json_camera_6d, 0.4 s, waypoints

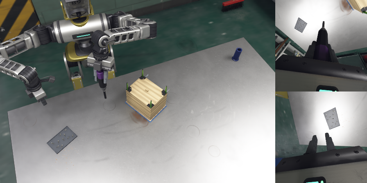R -472 46 1305, 1 57 82, 60 65 -46, 26. L -171 -57 1225, -8 79 61, 96 23 -18, 34. Base. Camera 2148, -1 -57 -82
{"right": {"position": [-0.472, 0.046, 1.305], "rotation": [0.797, -0.501, 0.337, 0.604, 0.655, -0.455], "gripper": 0.026}, "left": {"position": [-0.171, -0.057, 1.225], "rotation": [0.281, -0.573, 0.770, 0.957, 0.232, -0.177], "gripper": 0.034}, "base": [0.000, 0.000, 0.000]}

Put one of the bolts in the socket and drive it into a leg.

{"right": {"position": [-0.487, 0.041, 1.307], "rotation": [0.811, -0.485, 0.326, 0.585, 0.667, -0.463], "gripper": 0.026}, "left": {"position": [-0.184, -0.055, 1.222], "rotation": [0.312, -0.565, 0.764, 0.946, 0.259, -0.195], "gripper": 0.024}, "base": [0.011, 0.001, 0.171]}
